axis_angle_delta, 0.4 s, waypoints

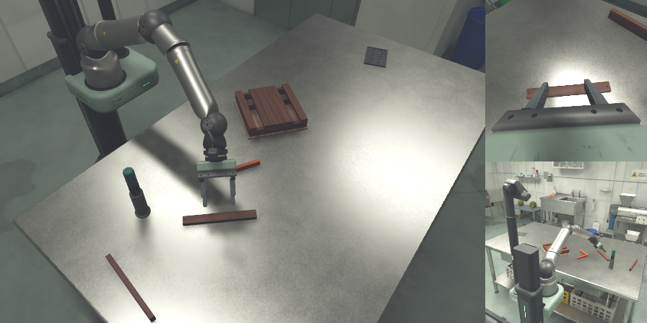R 813 -161 75, 50 -50 -71, -70 -71 0, 70. Base. Camera 1249 -581 933, -42 51 -75, 77 64 0

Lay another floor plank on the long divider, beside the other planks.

position: 2.5 -2.4 -4.0; rotation: -0.79 -0.61 0.10 1.0
base: 0.0 0.0 0.0
